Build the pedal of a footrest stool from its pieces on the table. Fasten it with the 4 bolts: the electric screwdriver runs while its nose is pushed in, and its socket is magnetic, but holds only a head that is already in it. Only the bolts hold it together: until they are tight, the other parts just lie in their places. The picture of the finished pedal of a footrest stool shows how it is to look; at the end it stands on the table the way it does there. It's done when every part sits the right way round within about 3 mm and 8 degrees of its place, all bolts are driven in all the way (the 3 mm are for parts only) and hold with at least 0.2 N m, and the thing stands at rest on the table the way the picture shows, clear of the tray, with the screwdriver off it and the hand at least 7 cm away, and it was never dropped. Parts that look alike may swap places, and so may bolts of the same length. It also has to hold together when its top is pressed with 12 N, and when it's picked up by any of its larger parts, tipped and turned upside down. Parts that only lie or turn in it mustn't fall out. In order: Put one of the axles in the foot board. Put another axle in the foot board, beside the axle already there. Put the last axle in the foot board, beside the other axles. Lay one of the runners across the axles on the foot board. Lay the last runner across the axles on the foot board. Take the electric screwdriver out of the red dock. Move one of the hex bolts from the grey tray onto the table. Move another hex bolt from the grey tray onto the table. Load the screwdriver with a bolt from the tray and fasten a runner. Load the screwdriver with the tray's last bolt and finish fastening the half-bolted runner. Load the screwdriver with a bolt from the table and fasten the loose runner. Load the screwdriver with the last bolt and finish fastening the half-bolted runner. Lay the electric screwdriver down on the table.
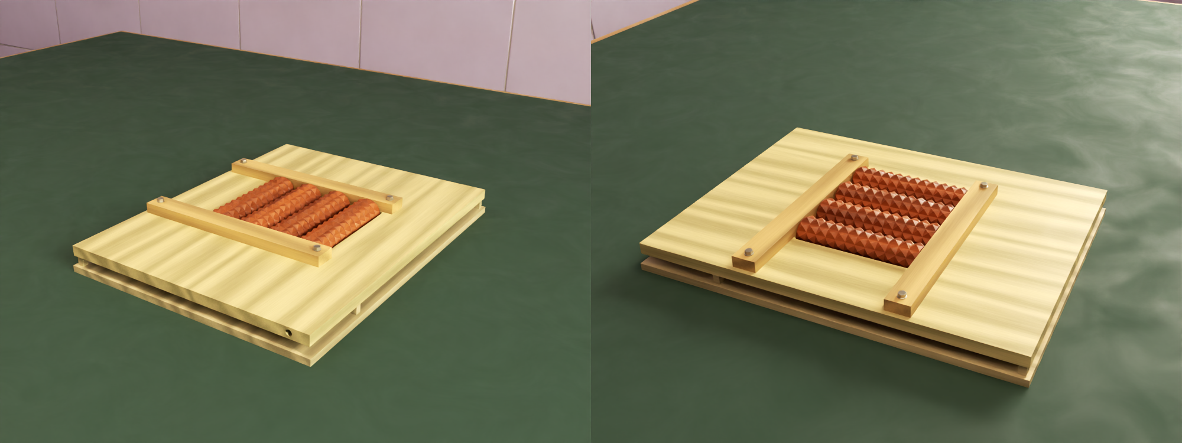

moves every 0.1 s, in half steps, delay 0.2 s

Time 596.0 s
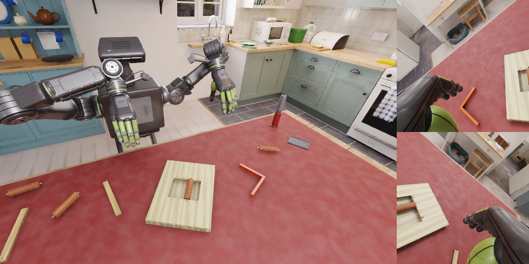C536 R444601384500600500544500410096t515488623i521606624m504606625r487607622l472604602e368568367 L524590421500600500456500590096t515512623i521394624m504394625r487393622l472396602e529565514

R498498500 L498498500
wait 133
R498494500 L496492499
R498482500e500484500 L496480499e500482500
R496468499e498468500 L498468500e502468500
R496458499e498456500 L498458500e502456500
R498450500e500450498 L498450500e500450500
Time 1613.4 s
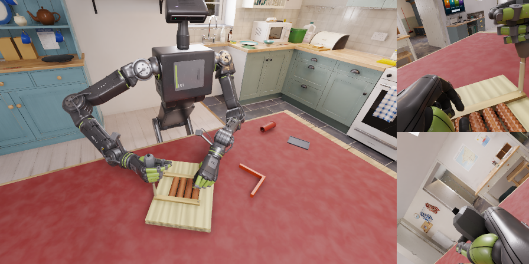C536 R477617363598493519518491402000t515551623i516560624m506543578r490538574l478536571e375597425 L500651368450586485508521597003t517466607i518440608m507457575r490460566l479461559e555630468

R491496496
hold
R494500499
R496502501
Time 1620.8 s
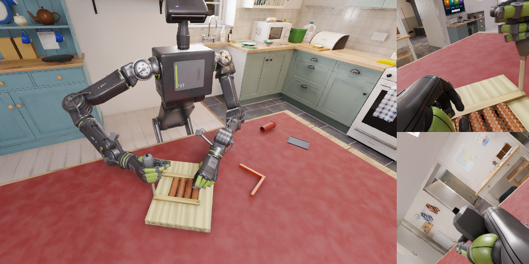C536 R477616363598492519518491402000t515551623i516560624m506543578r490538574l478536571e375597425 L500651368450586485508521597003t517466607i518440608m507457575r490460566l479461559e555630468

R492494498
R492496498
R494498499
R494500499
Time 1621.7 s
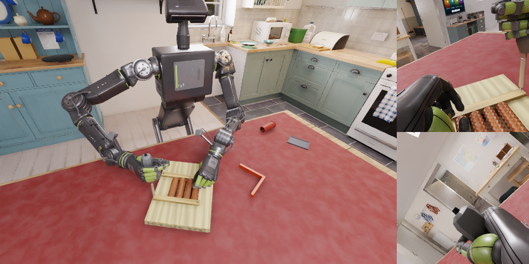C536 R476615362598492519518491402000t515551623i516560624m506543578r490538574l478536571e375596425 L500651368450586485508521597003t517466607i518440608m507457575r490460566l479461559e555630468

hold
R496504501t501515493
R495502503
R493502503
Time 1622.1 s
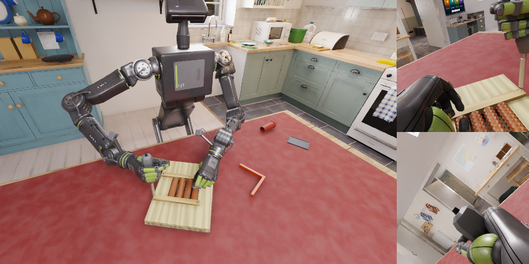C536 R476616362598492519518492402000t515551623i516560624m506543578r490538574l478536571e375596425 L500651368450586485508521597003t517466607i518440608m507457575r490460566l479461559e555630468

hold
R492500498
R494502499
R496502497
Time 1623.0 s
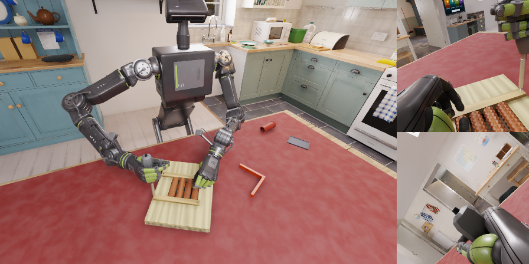C536 R476616362598492519518492402000t515551623i516561624m506543578r490538574l478536571e375596425 L500651368450586485508521597003t517466607i518440608m507457575r490460566l479461559e555630468

hold
hold
hold
hold
hold
hold
hold
hold
hold
hold
hold
hold
hold
hold
hold
hold
hold
hold
hold
hold
Rt502514494
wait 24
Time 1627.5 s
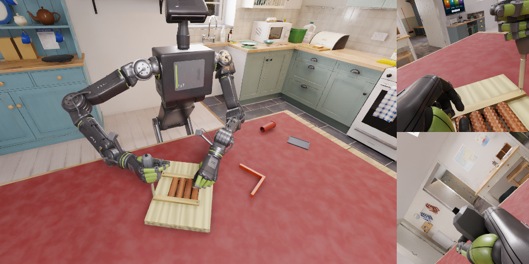C536 R476616362598492519518492402000t515551623i516560624m506543578r490538574l478536571e375596425 L500651368450586485508521597003t517466607i518440608m507457575r490460566l479461559e555630468

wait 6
R494498499
R496494499
R494494499
hold
hold
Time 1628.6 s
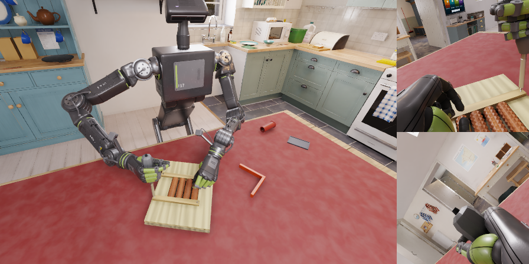C536 R476616362598492519518492402000t515551623i516560624m506543578r490538574l478536571e375596425 L500651368450586485508521597003t517466607i518440608m507457575r490460566l479461559e555630468

R498496502
R498498502
hold
hold
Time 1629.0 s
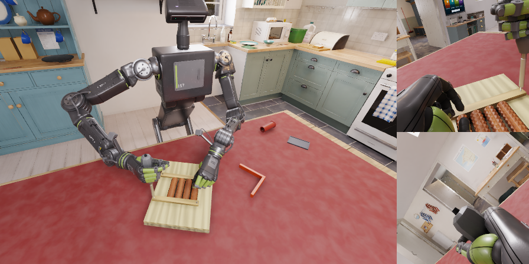C536 R476616362598493519518491402000t515551623i516560624m506543578r490538574l478536571e374596425 L500651368450586485508521597003t517466607i518440608m507457575r490460566l479461559e555630468

R498500502
R495500503
hold
R494500499
hold
R495500497
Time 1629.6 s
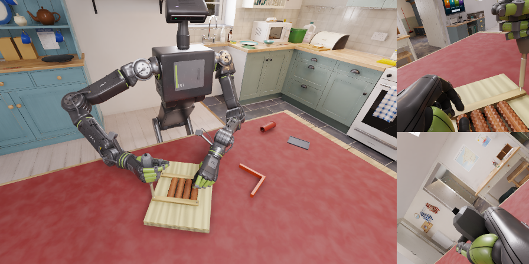C536 R476616362598493519518491402000t515551623i516560624m506543578r490538574l478536571e374596425 L500651368450586485508521597003t517466607i518440608m507457575r490460566l479461559e555630468

R496500497
hold
R498502500
hold
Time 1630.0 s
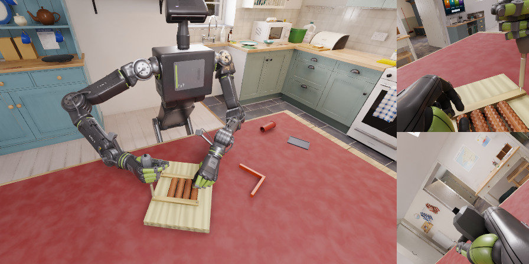C536 R475616362598492519518491402000t515551623i516560624m506543578r490538574l478536571e375596425 L500651368450586485508521597003t517466607i518440608m507457575r490460566l479461559e555630468

R496502501
hold
hold
hold
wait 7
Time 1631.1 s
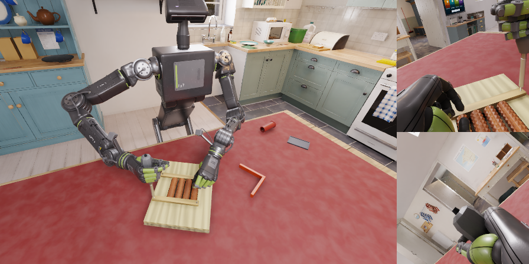C536 R476616362598493519518491402000t515551623i516560624m506543578r490538574l478536571e375596425 L500651368450586485508521597003t517466607i518440608m507457575r490460566l479461559e555630468

hold
hold
hold
hold
hold
hold
hold
Rt501514494
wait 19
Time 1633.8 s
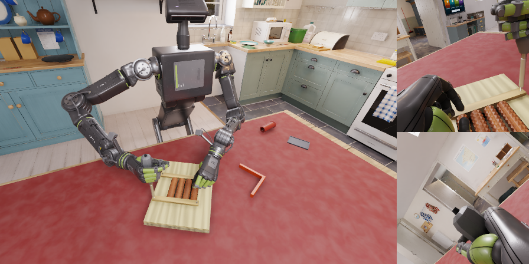C536 R476616362598493519518491402000t515551623i516560624m506543578r490538574l478536571e375596425 L500651368450586485508521597003t517466607i518440608m507457575r490460566l479461559e555630468

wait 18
R496496499
R496494499
R494492499t502515494
hold
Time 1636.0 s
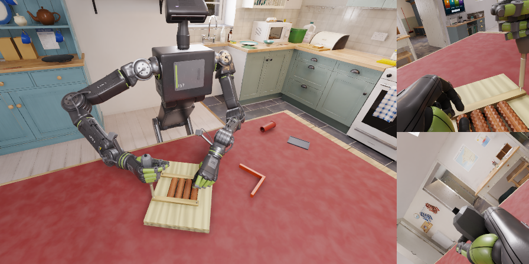C536 R476616362598493519518491402000t515551623i516560624m506543578r490538574l478536571e375596425 L500651368450586485508521597003t517466607i518440608m507457575r490460566l479461559e555630468

R496496501
hold
R503498507
R503498507t502516493
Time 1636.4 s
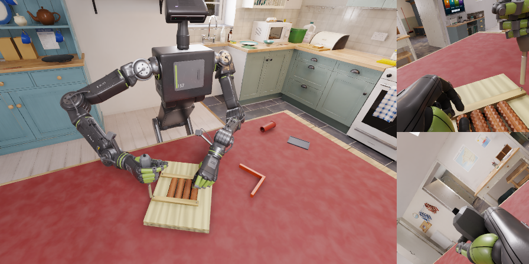C536 R475616361598494519518491402000t515550623i516560624m506543578r490538574l478536571e374595425 L500651368450586485508521597003t517466607i518440608m507457575r490460566l479461559e555630468

R501498504
R500496502
R500496500t502515493
R502498498
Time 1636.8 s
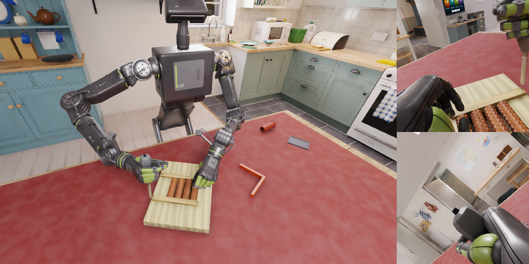C536 R475616361598496519519490402000t515550623i516560624m506543578r490538574l478536571e374595425 L500651368450586485508521597003t517466607i518440608m507457575r490460566l479461559e555630468

R504498501
R505496505
hold
R503498507500500500500
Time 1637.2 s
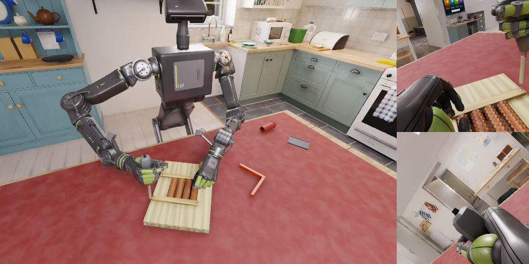C536 R475616361598496519519490402000t515551623i516560624m506543578r490538574l478536571e374595424 L500651368450586485508521597003t517466607i518440608m507457575r490460566l479461559e555630468

R501498506
R499498504
hold
R500496502
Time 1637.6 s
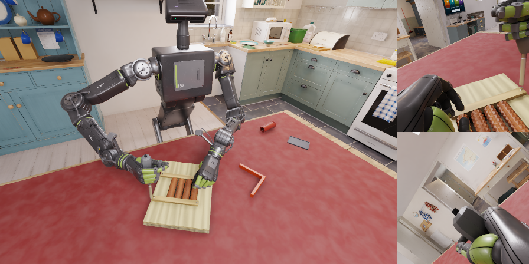C536 R475617361598495519519490402000t515551623i516560624m506543578r490538574l478536571e375596424 L500651368450586485508521597003t517466607i518440608m507457575r490460566l479461559e555630468

hold
hold
R502496502
hold
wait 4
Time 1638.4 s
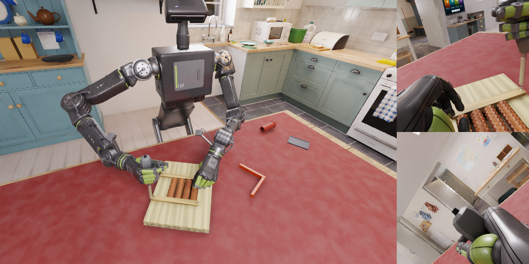C536 R475617361598495519519490402000t515550623i516560624m506543578r490538574l478536571e375596424 L500651368450586485508521597003t517466607i518440608m507457575r490460566l479461559e555630468

hold
hold
hold
hold
hold
hold
hold
hold
hold
hold
hold
hold
hold
hold
Rt501514494
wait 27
Rt502515493
hold
hold
Rt502514494
hold
hold
Rt502515494
hold
R499498504
R501500504i502488496
R502500502
R502500502
hold
R501500504
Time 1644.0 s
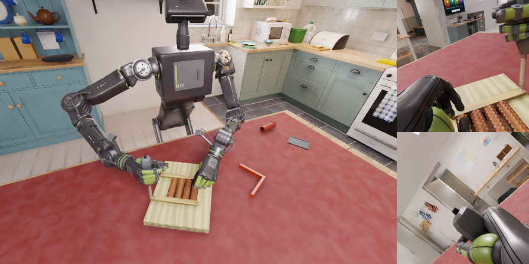C536 R475618361598495519519490402000t515550623i516560624m506543578r490538574l478536571e375596424 L500651368450586485508521597003t517466607i518440608m507457575r490460566l479461559e555630468

hold
hold
hold
hold
